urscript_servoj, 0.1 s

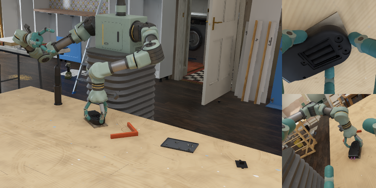R joints 43 42 -21 101 -71 79 -106, 476 -128 367, -1 100 0, 50 1 -87, 110, tips 0 -63 146, 55 32 147, -55 32 146. L joints 81 45 -103 95 -123 85 94, 503 260 37, 0 0 -100, 41 91 0, 71, tips 0 41 146, 40 -22 146, -38 -21 146. Torso joints 349. Base. Camera 1767 1448 689, -77 -57 -29, -60 80 3
servoj([0.7472, 0.7382, -0.3706, 1.7664, -1.2325, 1.3820, -1.8489]) # right
rq_move(58) # right
set_thumb([0.000, -0.063, 0.146]) # right
set_index([0.055, 0.032, 0.147]) # right
set_middle([-0.055, 0.032, 0.146]) # right
servoj([1.4196, 0.7786, -1.7917, 1.6665, -2.1454, 1.4916, 1.6388]) # left
rq_move(128) # left
set_thumb([0.000, 0.041, 0.146]) # left
set_index([0.040, -0.022, 0.146]) # left
set_middle([-0.038, -0.021, 0.146]) # left
set_torso([0.349])
set_base([0.000, 0.000, 0.0000])

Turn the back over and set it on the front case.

set_thumb([0.000, -0.062, 0.146]) # right
servoj([1.4169, 0.7789, -1.7916, 1.6672, -2.1476, 1.4882, 1.6420]) # left
rq_move(123) # left
set_thumb([0.000, 0.043, 0.146]) # left
set_index([0.041, -0.023, 0.146]) # left
set_middle([-0.040, -0.022, 0.146]) # left
